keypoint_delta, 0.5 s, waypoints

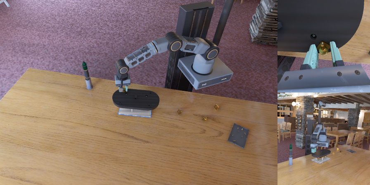R -93 968 934, -1 100 0, -99 -1 -15, 32. Base. Camera 1088, 1 73 68, 100 -1 0

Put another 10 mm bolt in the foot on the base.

R500481500 B500500500
